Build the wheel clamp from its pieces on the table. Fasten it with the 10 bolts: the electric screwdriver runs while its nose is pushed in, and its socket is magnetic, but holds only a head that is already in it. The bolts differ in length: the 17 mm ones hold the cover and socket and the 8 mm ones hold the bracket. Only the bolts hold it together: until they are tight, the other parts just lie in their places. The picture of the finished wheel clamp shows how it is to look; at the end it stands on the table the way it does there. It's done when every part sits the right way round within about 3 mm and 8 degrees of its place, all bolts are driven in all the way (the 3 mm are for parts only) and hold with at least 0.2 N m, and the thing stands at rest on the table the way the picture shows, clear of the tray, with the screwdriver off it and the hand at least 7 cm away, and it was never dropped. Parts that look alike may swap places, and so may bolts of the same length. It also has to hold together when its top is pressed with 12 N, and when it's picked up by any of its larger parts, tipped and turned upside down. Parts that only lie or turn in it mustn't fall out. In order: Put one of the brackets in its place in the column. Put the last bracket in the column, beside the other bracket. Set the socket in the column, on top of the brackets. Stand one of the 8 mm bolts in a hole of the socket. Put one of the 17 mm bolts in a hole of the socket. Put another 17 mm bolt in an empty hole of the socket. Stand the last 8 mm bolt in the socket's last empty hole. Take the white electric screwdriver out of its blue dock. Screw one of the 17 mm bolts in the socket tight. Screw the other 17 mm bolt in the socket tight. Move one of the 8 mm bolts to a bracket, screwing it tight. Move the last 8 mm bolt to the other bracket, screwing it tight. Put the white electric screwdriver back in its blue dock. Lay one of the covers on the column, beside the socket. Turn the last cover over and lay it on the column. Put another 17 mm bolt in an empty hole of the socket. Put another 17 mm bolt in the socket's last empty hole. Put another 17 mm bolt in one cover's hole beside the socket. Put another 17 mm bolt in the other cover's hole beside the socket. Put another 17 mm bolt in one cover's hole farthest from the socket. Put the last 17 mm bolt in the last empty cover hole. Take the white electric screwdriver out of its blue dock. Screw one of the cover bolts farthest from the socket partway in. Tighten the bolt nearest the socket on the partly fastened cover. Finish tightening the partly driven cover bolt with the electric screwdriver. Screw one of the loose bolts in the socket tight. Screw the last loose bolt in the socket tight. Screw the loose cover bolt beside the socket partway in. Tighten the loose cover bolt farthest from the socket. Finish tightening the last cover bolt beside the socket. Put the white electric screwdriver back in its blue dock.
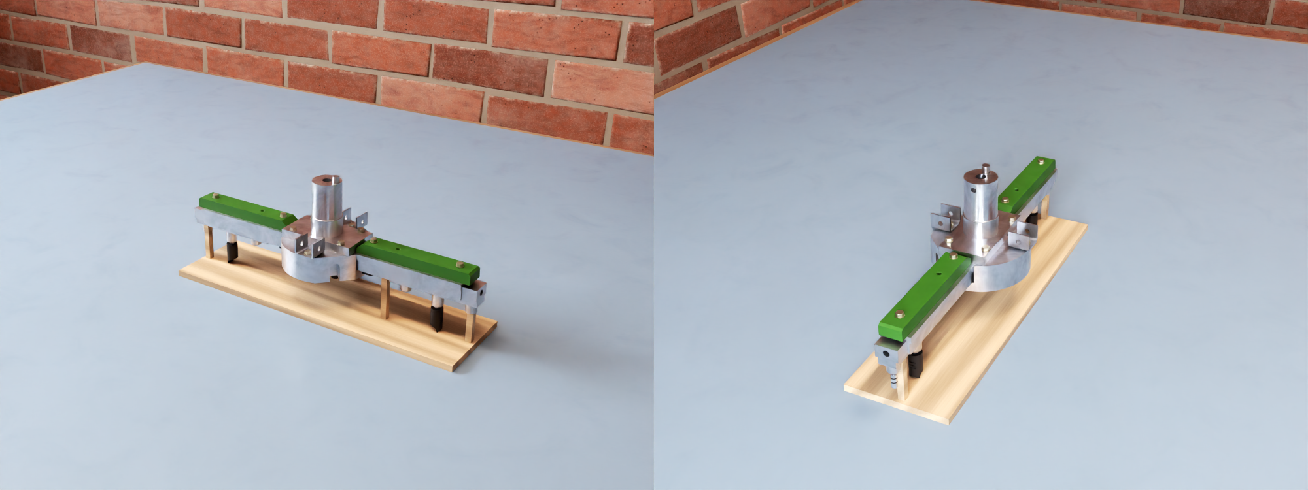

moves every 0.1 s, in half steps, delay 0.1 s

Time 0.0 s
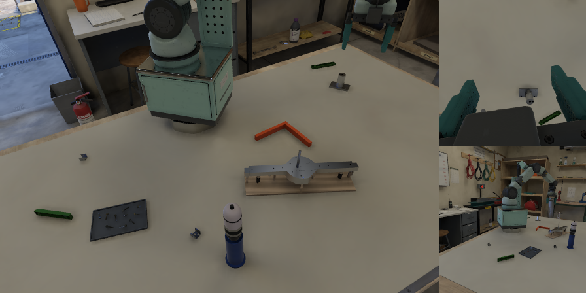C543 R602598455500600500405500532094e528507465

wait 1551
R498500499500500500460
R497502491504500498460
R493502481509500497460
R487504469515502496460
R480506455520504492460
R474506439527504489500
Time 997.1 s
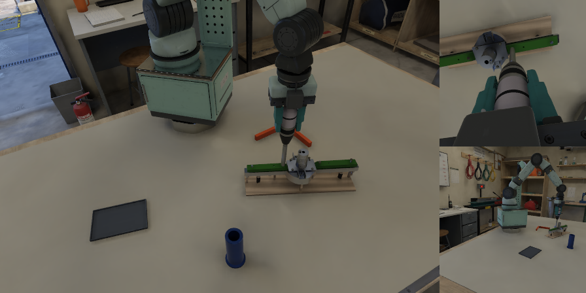C543 R538614389500600500400500500036e496499429

hold
hold
hold
R500508500
hold
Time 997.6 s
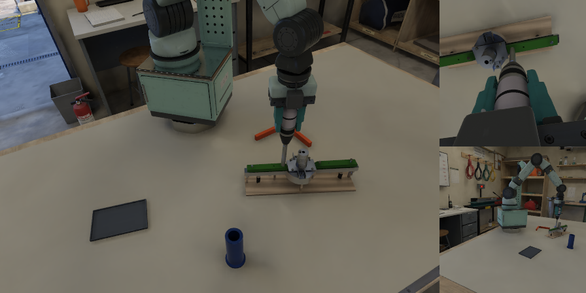C543 R538614389500600500400500500036e496499429

hold
hold
hold
hold
hold
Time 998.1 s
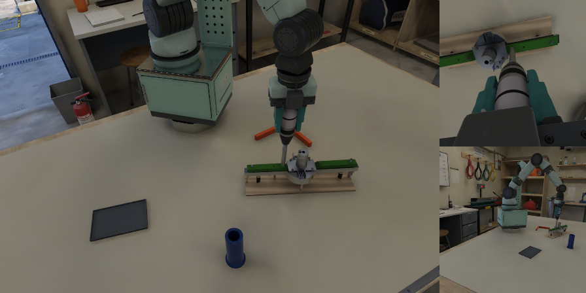C543 R538614389500600500400500500036e496499428

hold
hold
hold
hold
R500508500
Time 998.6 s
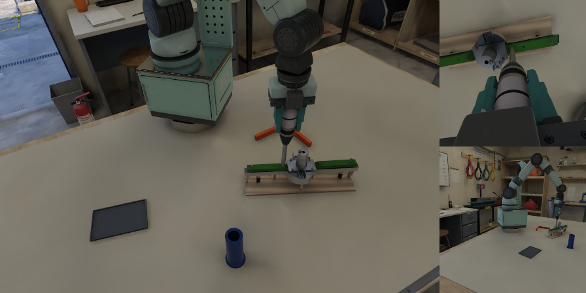C543 R538614389500600500400500500036e496499429

hold
hold
hold
hold
hold
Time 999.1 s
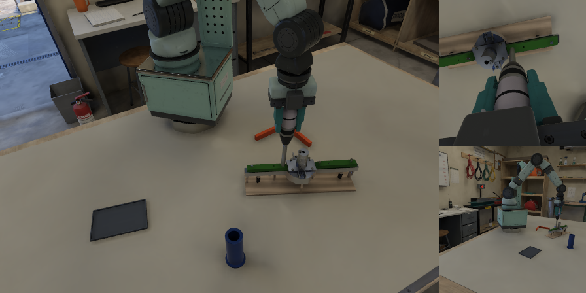C543 R538615389500600500400500500036e496499428

hold
hold
Re508502503
hold
hold
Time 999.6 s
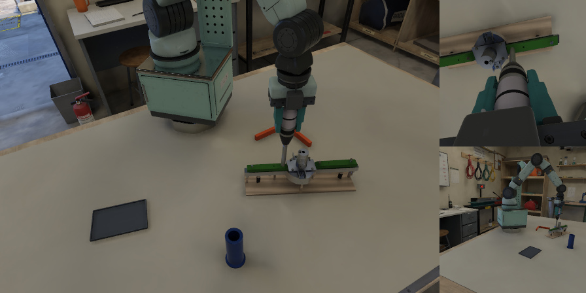C543 R538615389500600500400500500036e496499429

hold
R499502502
R499496502
R500492500
R500490500
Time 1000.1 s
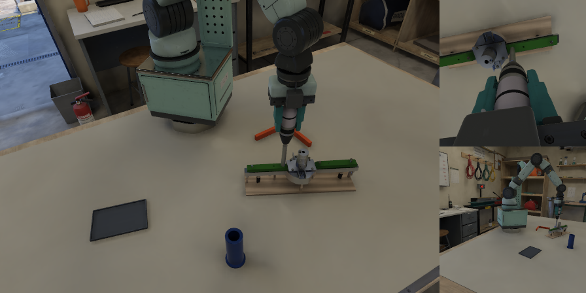C543 R538614389500600500400500500036e496498430

R498486499
R496484499
R488486499
R477484499
R462482496
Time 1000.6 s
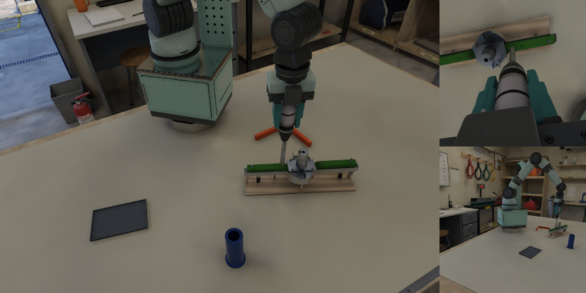C543 R537611389500600500400500500036e495497431

R450480495
R442484497
R438488495
R447494496
R462496499
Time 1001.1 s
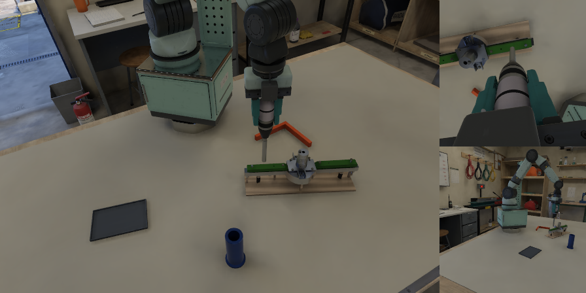C543 R523607388500600500400500500036e486492434

R476498500
R487500498
hold
hold
hold
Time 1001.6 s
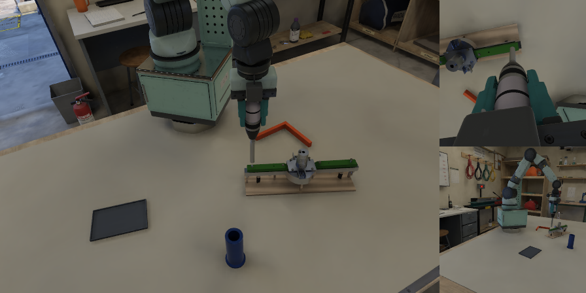C543 R517607387500600500400500500036e483491434

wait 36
R499500502
R499502504
R499506504
R499508504
R501508506
R501506506
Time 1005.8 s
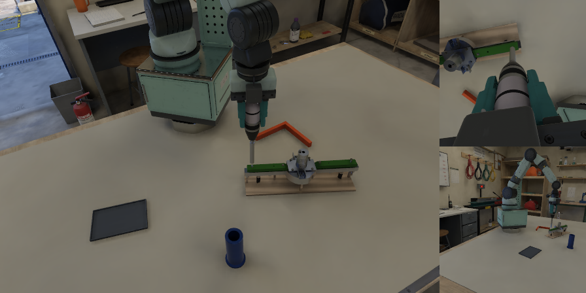C543 R517609388500600500400500500036e484491434

R501508503
R500508500
R500506500
R500504500
R500502500
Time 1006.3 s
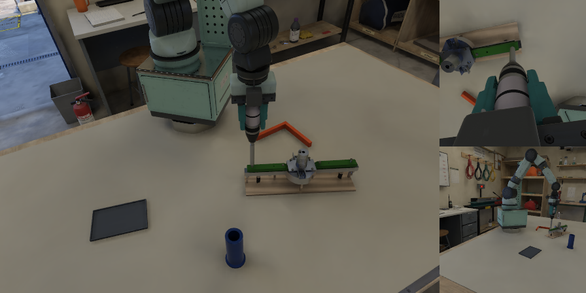C543 R517611389500600500400500500036e485492433

R500502500
R500502500
R500502500
R500502500
hold
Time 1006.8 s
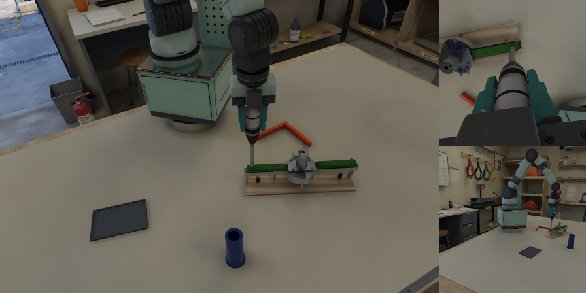C543 R517613389500600500400500500036e485493432

R500498500
hold
hold
hold
hold
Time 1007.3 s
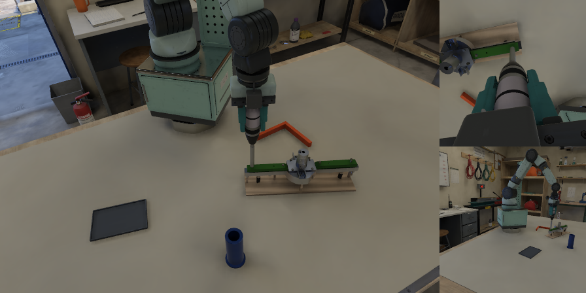C543 R517613389500600500400500500036e485493432

hold
hold
hold
hold
R502500501
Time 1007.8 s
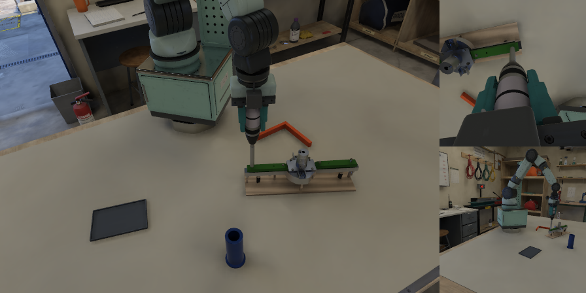C543 R517613389500600500400500500036e485493432

R502502501
R502506501
R500508500
hold
hold
